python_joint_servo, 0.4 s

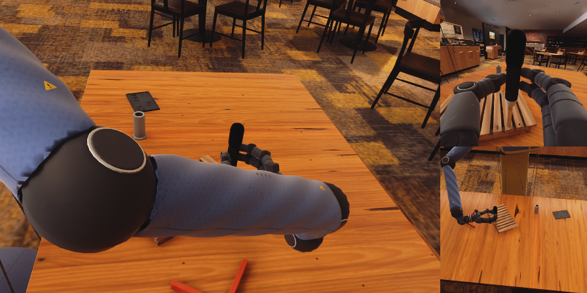R joints 44 57 -68 65 -62 77 92, 702 -407 181, 2 100 0, 100 -2 0, 23, tips 0 -24 176, 15 21 177, -15 21 178. Torso joints 856. Base. Camera 275 -962 708, 46 67 -58, 86 -50 10
arm.servo_j([0.765, 1.003, -1.180, 1.135, -1.076, 1.339, 1.603])
arm.gripper.move(0.023)
arm.move_thumb(0.000, -0.024, 0.176)
arm.move_index(0.015, 0.021, 0.177)
arm.move_middle(-0.015, 0.021, 0.178)
torso.move(0.856)
base.move(0.000, 0.000, 0.000)

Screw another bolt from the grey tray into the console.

arm.servo_j([0.756, 1.008, -1.171, 1.141, -1.076, 1.336, 1.602])
arm.gripper.move(0.008)
arm.move_thumb(0.000, -0.003, 0.167)
arm.move_index(0.015, 0.006, 0.172)
arm.move_middle(-0.015, 0.002, 0.171)
